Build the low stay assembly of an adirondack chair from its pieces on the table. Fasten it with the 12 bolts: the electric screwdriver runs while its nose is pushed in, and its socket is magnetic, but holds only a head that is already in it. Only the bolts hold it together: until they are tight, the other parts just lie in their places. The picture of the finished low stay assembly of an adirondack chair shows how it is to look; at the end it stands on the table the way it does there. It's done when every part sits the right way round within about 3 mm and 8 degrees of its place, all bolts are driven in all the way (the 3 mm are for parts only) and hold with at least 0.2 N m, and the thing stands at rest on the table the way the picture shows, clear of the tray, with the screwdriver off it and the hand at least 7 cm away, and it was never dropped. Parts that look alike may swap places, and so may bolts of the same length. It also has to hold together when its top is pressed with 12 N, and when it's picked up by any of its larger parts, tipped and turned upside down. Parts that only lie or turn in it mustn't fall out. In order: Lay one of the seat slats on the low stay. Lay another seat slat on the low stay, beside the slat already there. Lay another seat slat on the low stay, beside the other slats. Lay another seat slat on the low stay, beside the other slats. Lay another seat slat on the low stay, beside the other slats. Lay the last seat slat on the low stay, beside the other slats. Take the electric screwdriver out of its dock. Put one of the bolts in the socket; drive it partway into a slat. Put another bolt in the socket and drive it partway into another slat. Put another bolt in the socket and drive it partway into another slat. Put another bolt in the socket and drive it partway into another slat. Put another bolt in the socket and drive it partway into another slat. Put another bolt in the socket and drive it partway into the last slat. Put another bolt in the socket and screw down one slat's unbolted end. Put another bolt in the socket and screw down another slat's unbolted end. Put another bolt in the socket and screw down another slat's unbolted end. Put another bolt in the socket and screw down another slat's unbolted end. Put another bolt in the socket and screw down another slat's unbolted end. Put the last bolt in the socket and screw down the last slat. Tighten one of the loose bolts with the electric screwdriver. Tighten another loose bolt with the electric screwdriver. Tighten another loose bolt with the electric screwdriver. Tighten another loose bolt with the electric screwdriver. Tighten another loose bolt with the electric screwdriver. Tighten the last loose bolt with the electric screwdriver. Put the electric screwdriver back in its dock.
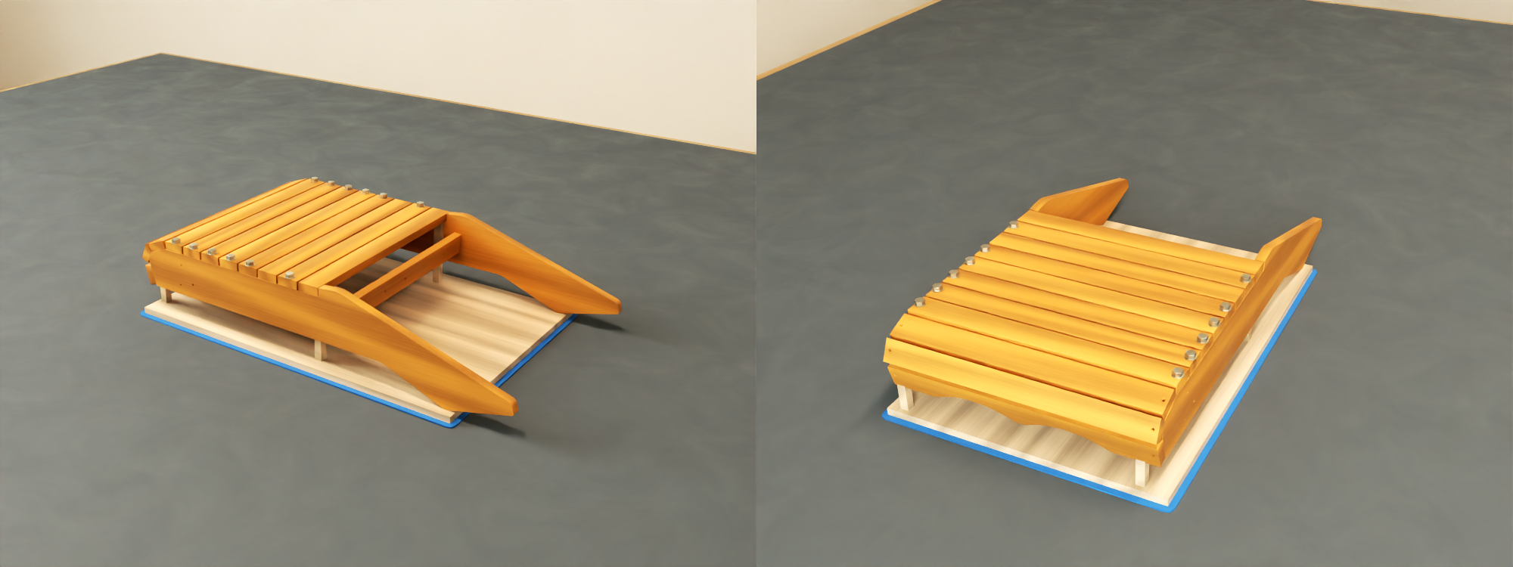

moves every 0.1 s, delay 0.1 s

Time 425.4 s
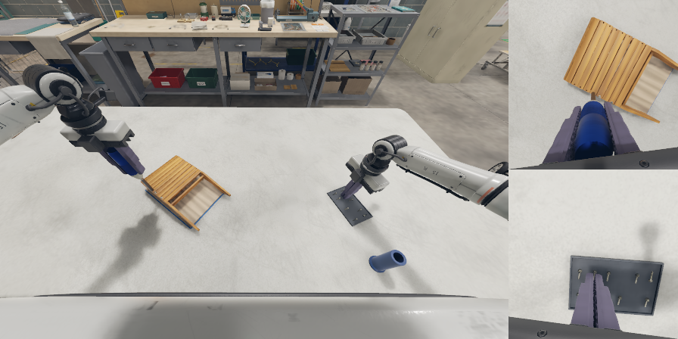C552 R591649333495600498532500405002e620561266 L406604329501600501600499500037e373548261 E500552

hold
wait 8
R499501500 L500501500
R500497500 L500499500
R496491499500496502500 L502492499
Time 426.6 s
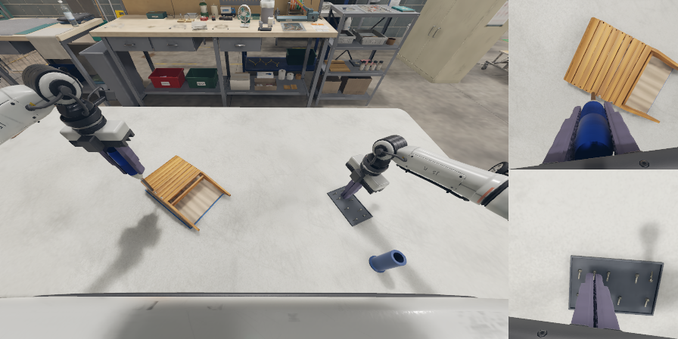C552 R591649333495600498532499405002e620560266 L406604329501600501600499500037e373548261 E500552

R487482496501488506500 L507481498
R478480493502480510500 L516473496
R473486490504474513500 L529481492
R469493489506471515500 L539490490
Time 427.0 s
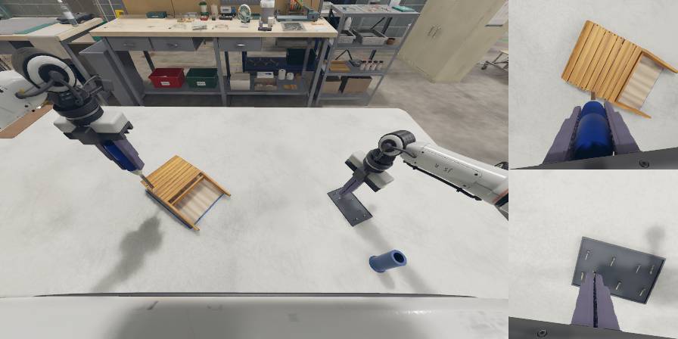C552 R584642331485599498552506415002e622558264 L411597327501600501600499500037e374547263 E500552

R467493489508470516500 L542492489
R467493489509470516500 L542492488e510495516
R467493489511471515500 L542492488e509487516
R467493489513472515500 L542492489
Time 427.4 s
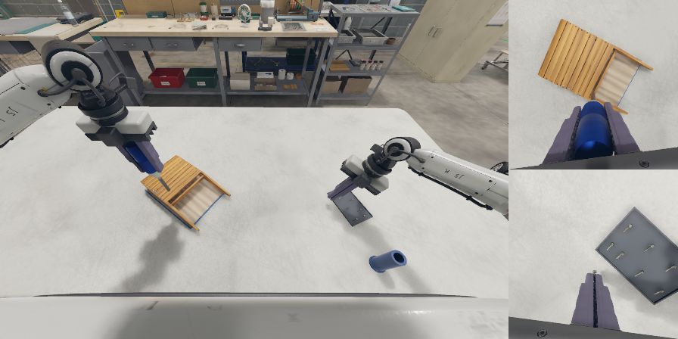C552 R569639326463593498580531449002e625559260 L430594322500600501600500500037e378546269 E500552

R467492489515472515500 L542492490e514489520
R468492489516473515500 L542492489e516487521
R468492489517474515500 L541491489e518485520
R468492489519475516500 L542492489
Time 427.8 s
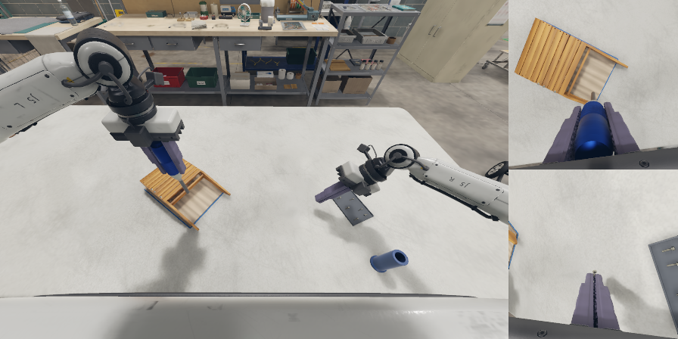C552 R555634321444583499583556494002e626560256 L449589317500600500600500500037e384540278 E500552

R468492489521476516500 L541494489e524492521
R468492489522477515500 L541494489e525490520
R469491489523479515500 L542492489e527484520
R469491488524480515500 L542492488
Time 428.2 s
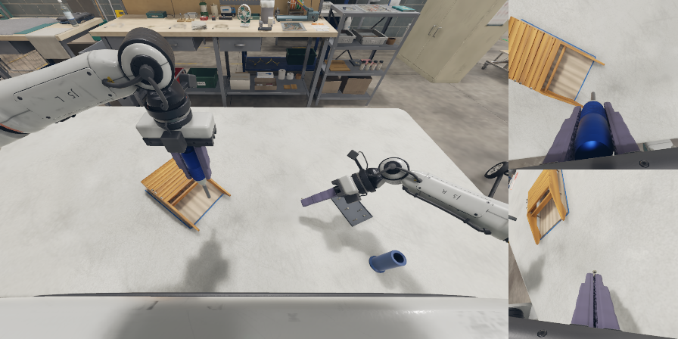C552 R539631315424565500558567547002e625567251 L470588312501600501600499500037e398534290 E500552

R468490489526481515500 L541492488
R469489490527483515500 L541492489
R470491489527485515500 L542493488
R470491489528486515500 L542493488
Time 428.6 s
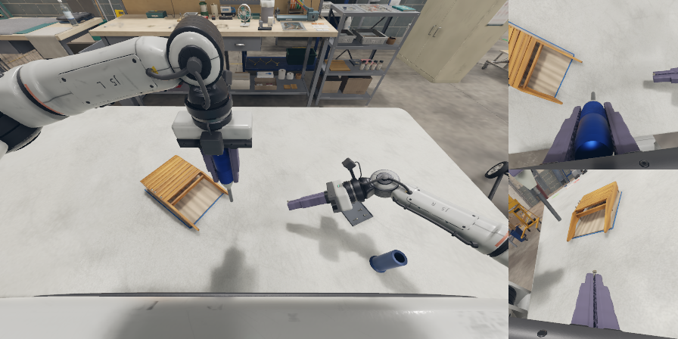C552 R527626310413549501530554579002e623572248 L486584307500600500600500500037e410532296 E500552

R469491489529487515500 L541492489
R471491489528490513500 L538493490
R476493491524493511500 L532495491
R482494493519495509500 L524498493
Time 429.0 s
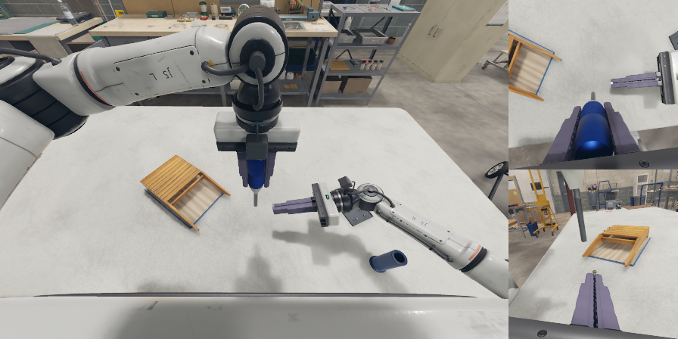C552 R514622305404529501507519598002e617583244 L503582303500600500600500500037e427529301 E500552

R487496495513496507500 L514503496
R491497496509498504500 L506506499
R495499498505499502500 L502505500
R498500499502499501500
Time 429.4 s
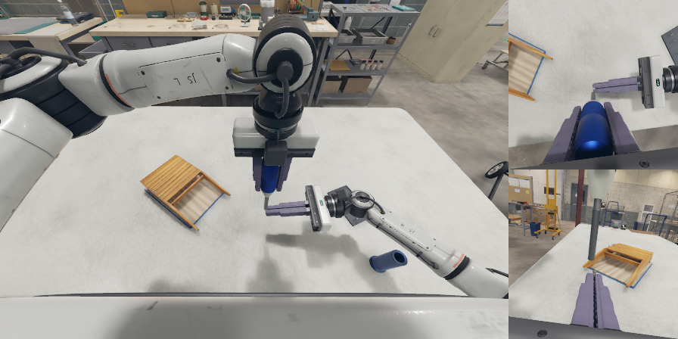C552 R509621303402520501501501600002e612588241 L509584301501600500600499500037e434529301 E500552

R499500500501500501500
L500499500
R500500499
hold
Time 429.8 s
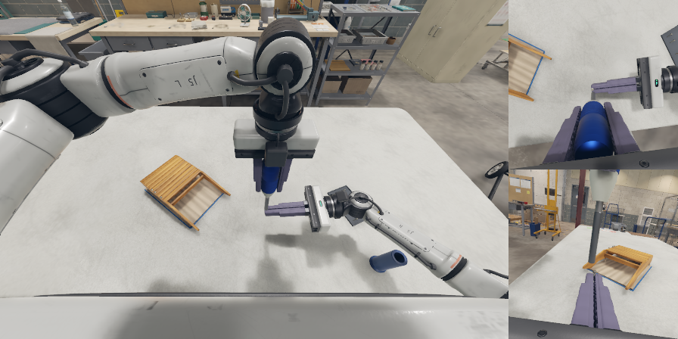C552 R508621303402518501501500600002e611589241 L509584301501600500600499500037e434530301 E500552

hold
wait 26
L500501501
L500503503
L499505504
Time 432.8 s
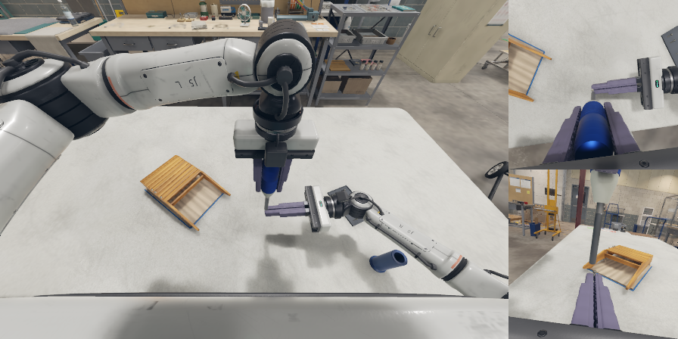C552 R509621303402519501501500600002e611589241 L509585302501600500600499500037e434530301 E500552

L499505504
R500499500 L500504502
L500503500
L500502500
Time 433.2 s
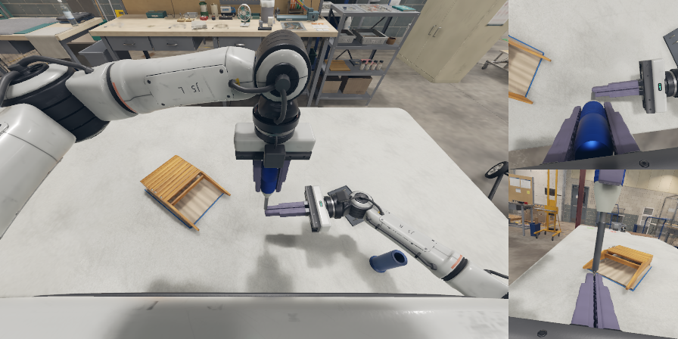C552 R509621303402519501501500600002e611589241 L509587303501600500600499500037e433531301 E500552

L500501500
hold
L500500499
hold
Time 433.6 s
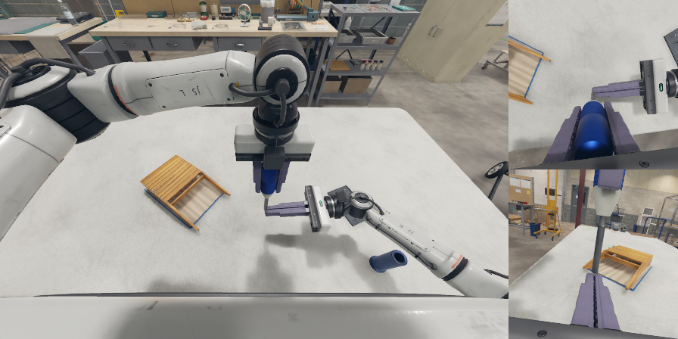C552 R509621303402519501501500600002e611589241 L509588303501600500600499500037e433532301 E500552

hold
L500499500
hold
Le499496500
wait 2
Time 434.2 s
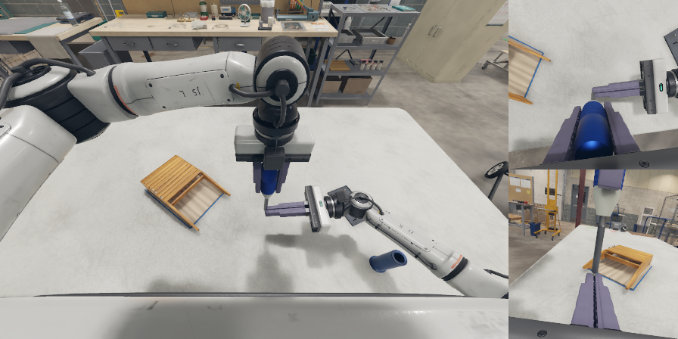C552 R509621303402519501501500600002e611589241 L509589303501600500600499500037e433532301 E500552

hold
hold
hold
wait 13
L502500500
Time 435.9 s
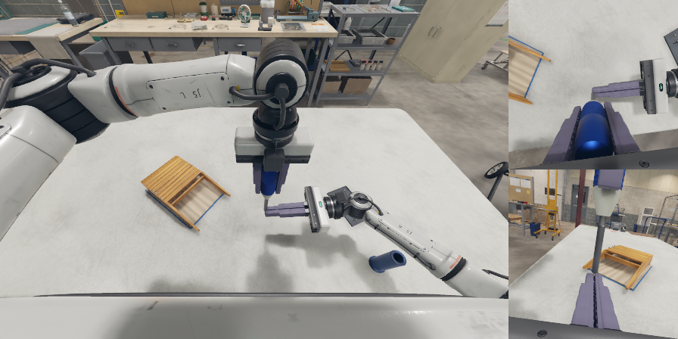C552 R509622303402519501501500600002e611589241 L509589303501600500600499500037e433532301 E500552

L503500500
hold
L501499499
L498499499
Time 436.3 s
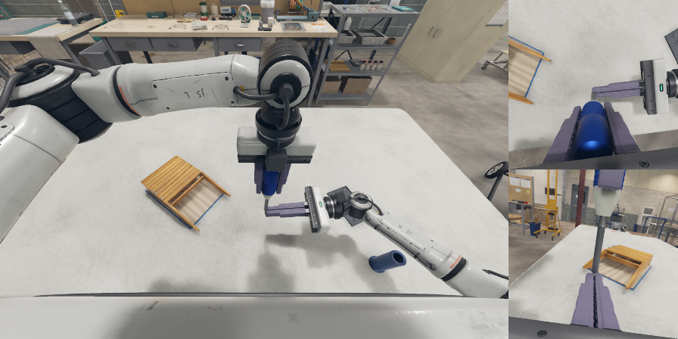C552 R509622303402519501501500600002e611589241 L509589303500600500600500500037e434532301 E500552

L497500498
hold
L499499500
R500499501500500500500 L501499502
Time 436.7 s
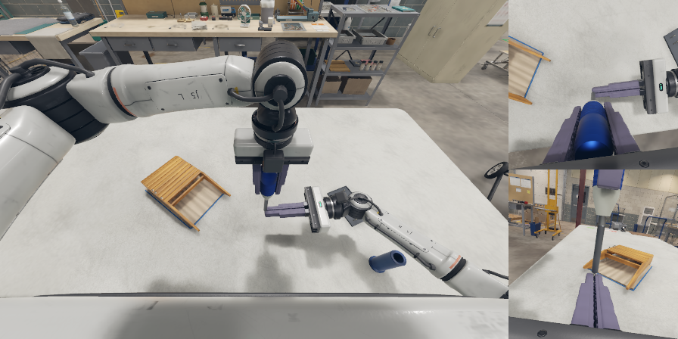C552 R509622303402519501501500600002e611589241 L509589303501600501600499500037e433532301 E500552

L502500503
hold
hold
R500499499 L500499499
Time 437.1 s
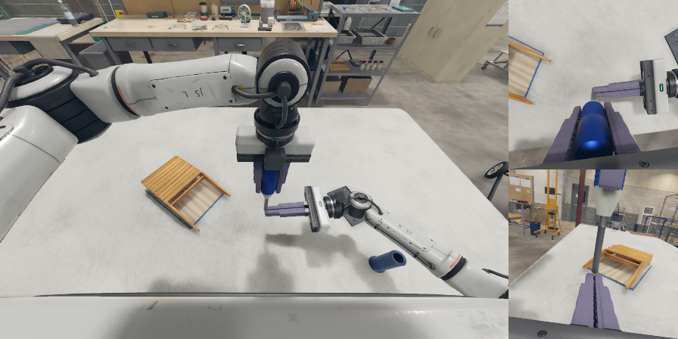C552 R509622303402519501501500600002e611589241 L509589303500600500600500500037e434532301 E500552

hold
L500500499
L500500500500507500500
L500500500500525500500
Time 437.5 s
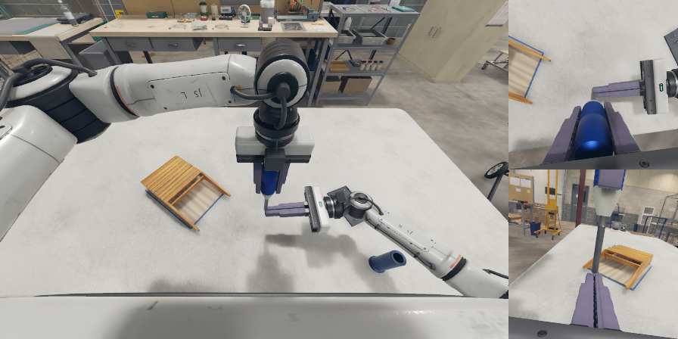C552 R509622303402519501501500600002e611589241 L509589303501600500600499496037e433532301 E500552

L500499500500540500500
L500499500500544499500
L500500500500545499500
L500500499500545500500
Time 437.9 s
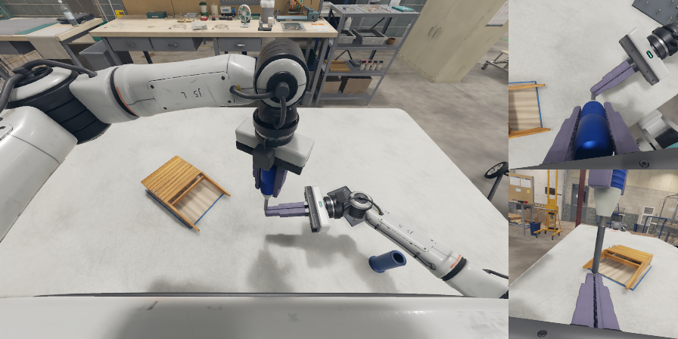C552 R509622303402519501501500600002e611589241 L509589303501600500583499444037e433532301 E500552

L500500499500545500500
L500499500500535500500
L500499500500512500500
L500500500500495500500
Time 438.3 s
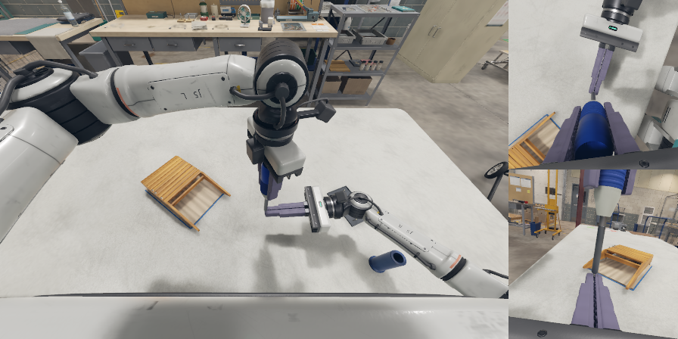C552 R509622303402519501501500600002e611589241 L508589302501600500540500408037e433533301 E500552

L500500500500490500500
L500500500499492500500
hold
L500499499500499500500
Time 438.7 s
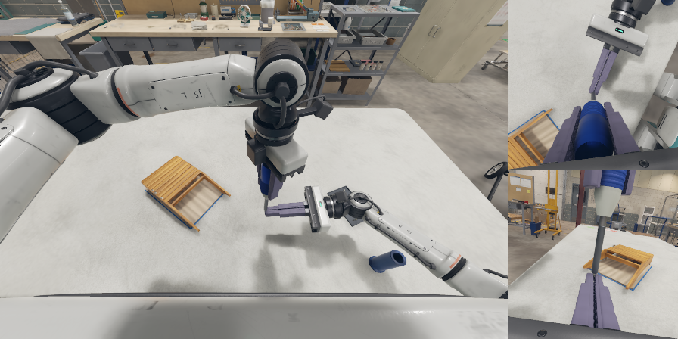C552 R509622303402519501501500600002e611589241 L508589302501600499550499413037e433533301 E500552

hold
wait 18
R500500500500500500514
R500500500500500500508
hold
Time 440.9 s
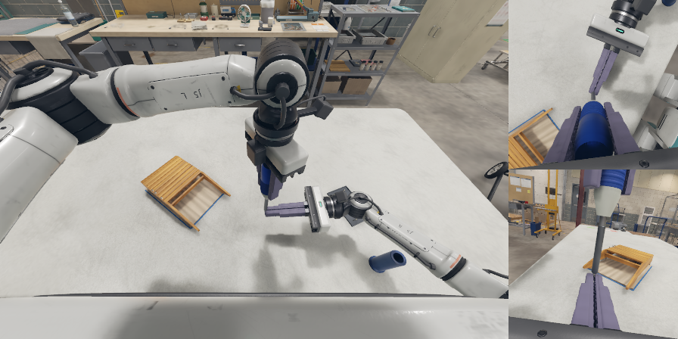C552 R509622303402519501501500600002e611589241 L508589302500600500550500414037e433532301 E500552

hold
hold
hold
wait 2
L500497500
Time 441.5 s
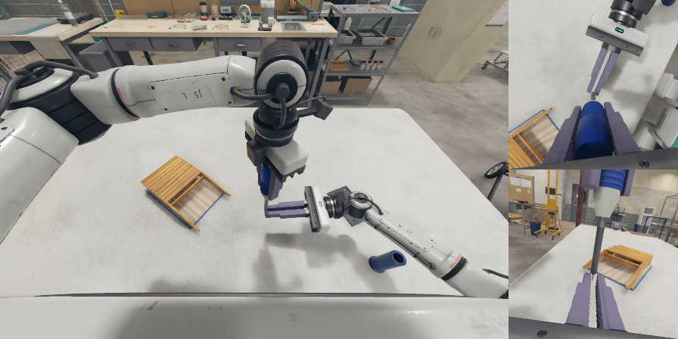C552 R509622303402519501501500600010e611589241 L508589302501600499550499414037e433533301 E500552

L500493500
L500490500
L500489500
L500490500
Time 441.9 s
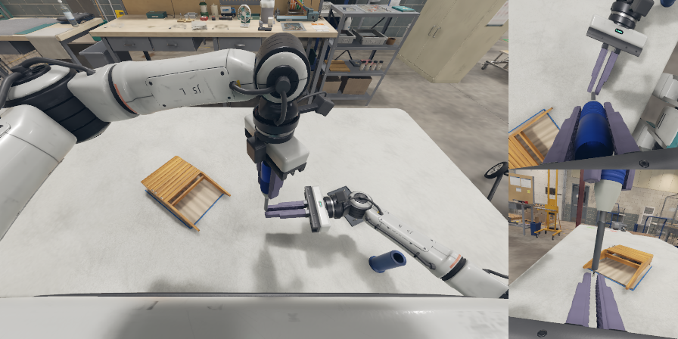C552 R509622303402519501501500600010e611589241 L508587302501600499550499414037e433531301 E500552

L500493500
hold
hold
hold
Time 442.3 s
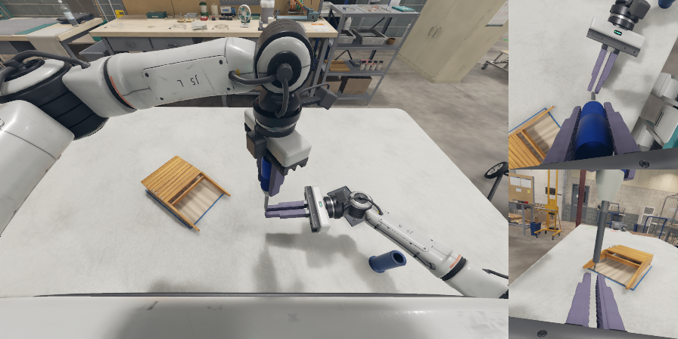C552 R509622303402519501501500600010e611589241 L508585302501600499550499414037e434530301 E500552

hold
hold
hold
hold
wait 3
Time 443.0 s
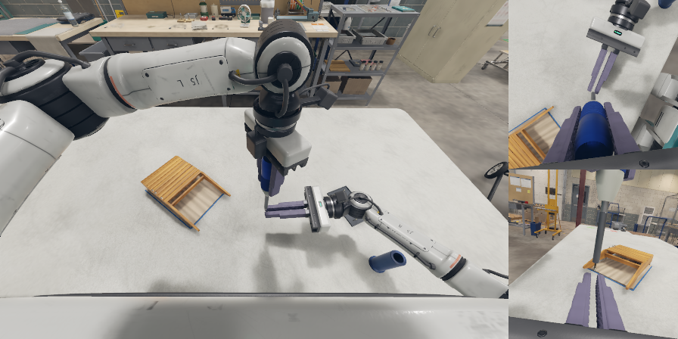C552 R509622303402519501501500600010e611589241 L508585302501600499550499414037e434530301 E500552

hold
hold
hold
hold
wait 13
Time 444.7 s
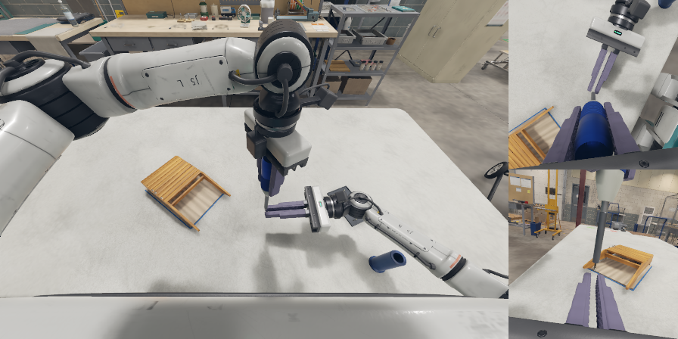C552 R509622303402519501501500600010e611589241 L508585302501600499550499414037e434530301 E500552

hold
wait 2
R501500500 L500497500
R504499500 L500493500
R514499500498501499500 L492492502500498500500
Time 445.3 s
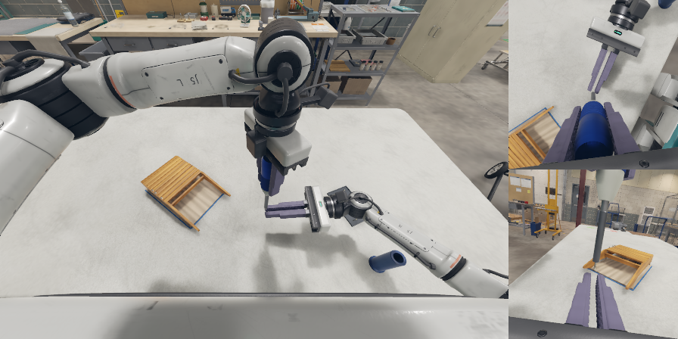C552 R509622303402519501501500600010e611589241 L508584302500600499550499414037e434530301 E500552

R529498500493502497500 L477497505500494500500
R536500502485503493500 L466501508500490500500
R533503504477505489500 L462503509500489500500
R530506504473508487500 L462503510500489500500
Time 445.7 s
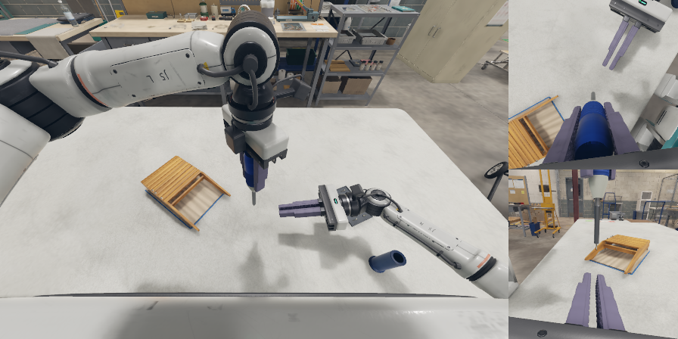C552 R521622304404527501505516599010e617583240 L498583305501600500559499420037e425530300 E500552

R529508504473510486500 L463503509500489500500
R528508504473512485500 L463503509500490501500
R528507505473513485500 L463504509500490501500
R529507505474514486500 L463504509499489500500
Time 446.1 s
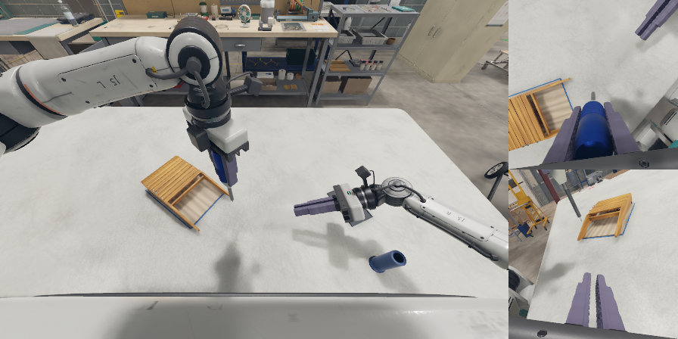C552 R534625306412548500528551581010e625572242 L481585309501600500572499430037e409532295 E500552

R529507504475516486500 L463503510500489500500
R530507504476518485500 L463503510500490501500e472499483
R530507504477519485500 L463503509500490501500
R530507504478520486500 L462503509500489500500
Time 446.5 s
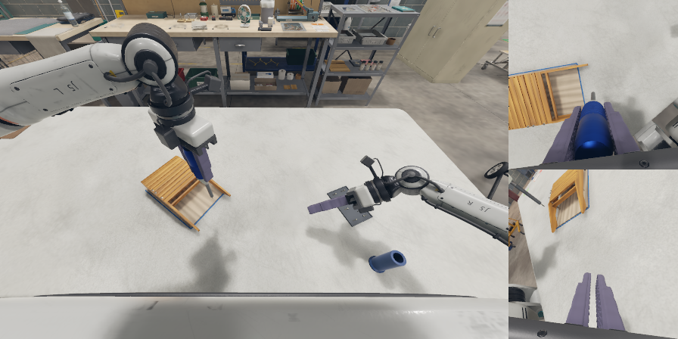C552 R547628308425566500558566547010e629563244 L464588314501600500582499443037e396533288 E500552

R530506504479521486500 L462504509500489500500
R530506505481522485500 L463504510500490501500
R530506505482523485500 L464503510500490501500
R530506505483524485500 L463503509500489500500
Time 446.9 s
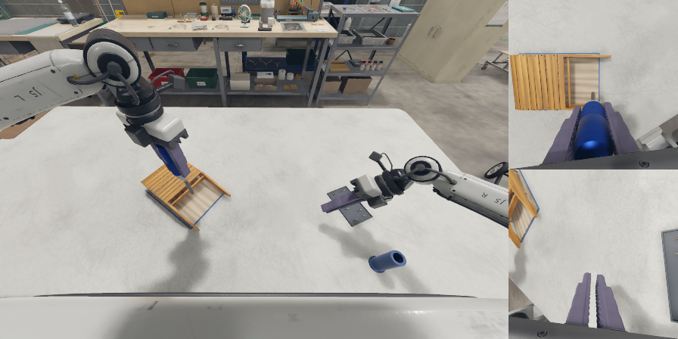C552 R560631311441581499581559504010e631557245 L448590318501600500590499457037e385535279 E500552

R530506504484525485500 L463503509500489500500
R530505503486526485500 L463504509500490501500
R531505504487527485500 L463504509500490501500
R531505504489528485500 L463503509501489500500
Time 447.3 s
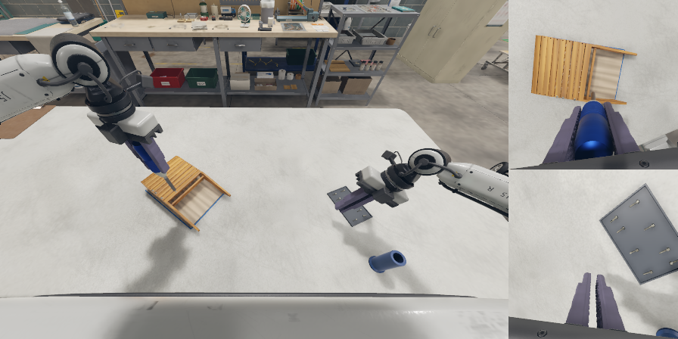C552 R574634313460592498584536460010e632554247 L431592322501600500596499473037e378536271 E500552

R530505504491528485500 L463503510501489500500
R530504504492528485500 L463503510500489501500
R531504505494529485500 L462504510500490501500
R528508504495527486500 L465504509500491500500
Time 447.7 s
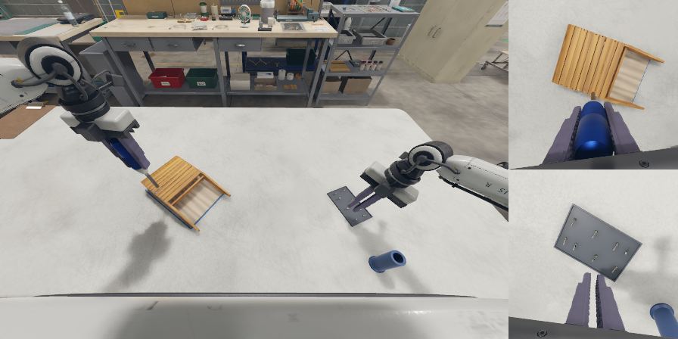C552 R588636315481598498563510423010e631553248 L415594327501600500599499489037e373536264 E500552

R522513503497521489500 L472503507500492500500
R515516502499513493500 L480503505501494501500
R507515500500506497500 L490506503501497501500
R501512500 L496507501
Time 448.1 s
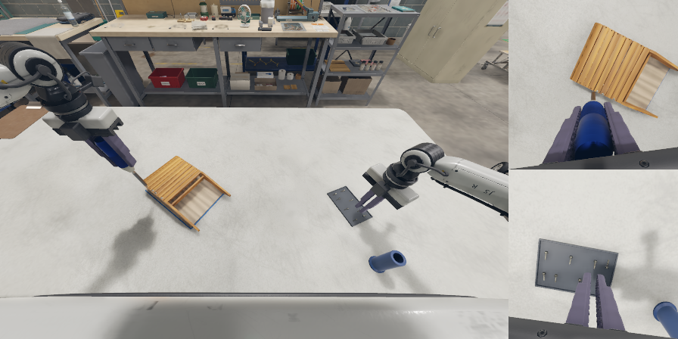C552 R596641316494600497541500409010e630555250 L403597329501600501600499500037e371537261 E500552

R500507500 L499504500
R500503500
R500501499 L501499499
hold
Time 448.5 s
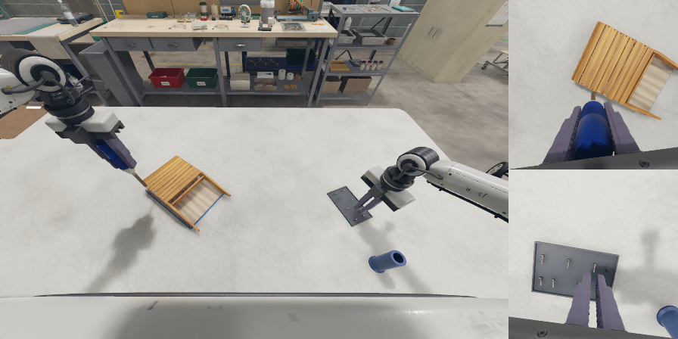C552 R596644316495600497540500408010e630556251 L403599330500600501600500500037e371537261 E500552

R500500500
hold
hold
hold
hold
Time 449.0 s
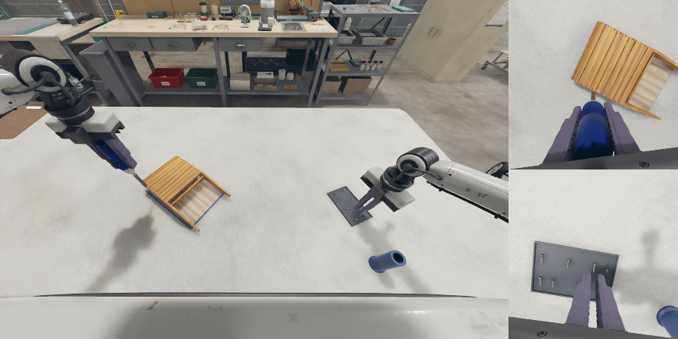C552 R596644316495600498540500409010e630556251 L403599329500600501600500500037e371537260 E500552

hold
hold
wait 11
L500500502
L500501504
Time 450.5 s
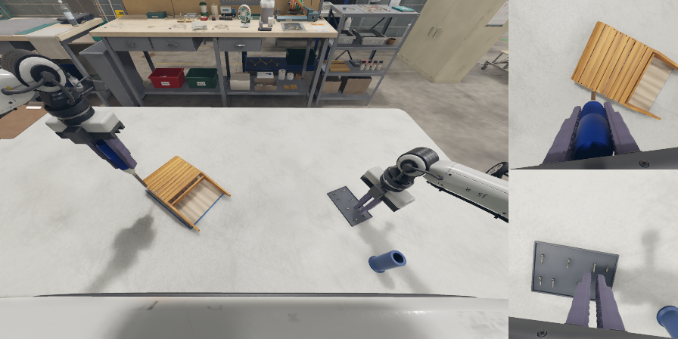C552 R596644316495600498540500409010e630556251 L403599329500600501600500500037e371537260 E500552

L500502503
L499503502
L499503502500499500500
L500503501
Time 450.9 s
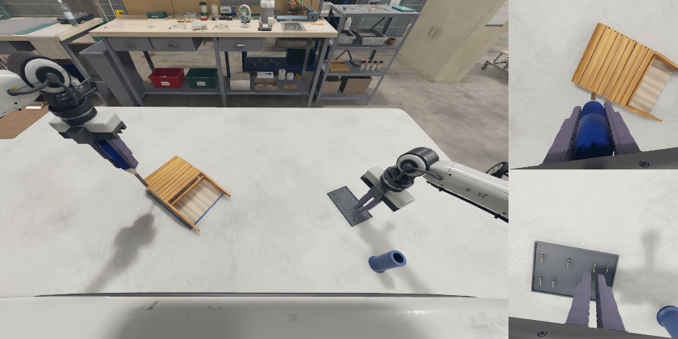C552 R596644316495600498540500409010e630556251 L402600331501600501600499500037e372538261 E500552

L500502500500500500500
L500502499
L500501500
L500501500
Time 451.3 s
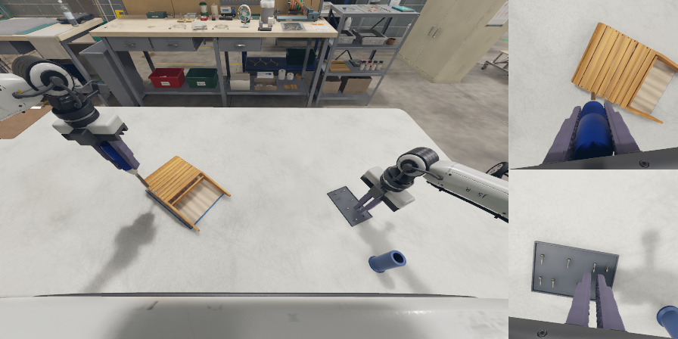C552 R596644316495600498540500409010e630556251 L402602331501600501600499500037e372538262 E500552

hold
L500500500
L500500500
hold
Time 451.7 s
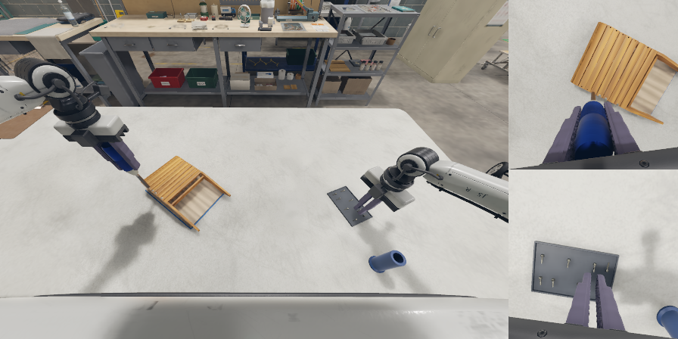C552 R596644316495600498540500409010e630556251 L402603331501600501600499500037e372539262 E500552

hold
hold
Le501511501
Re501499502
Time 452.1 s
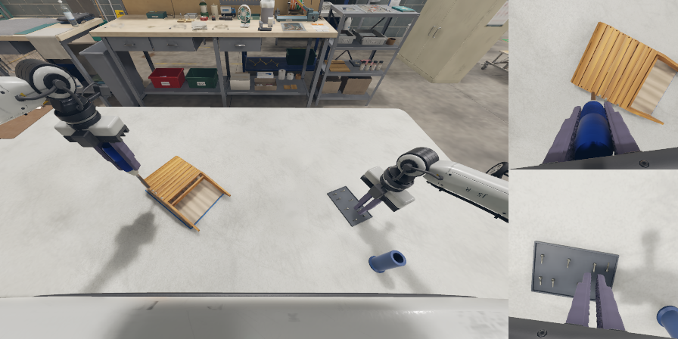C552 R596644316495600498540500409010e630556251 L402603331501600501600499501037e372538262 E500552

hold
hold
hold
hold
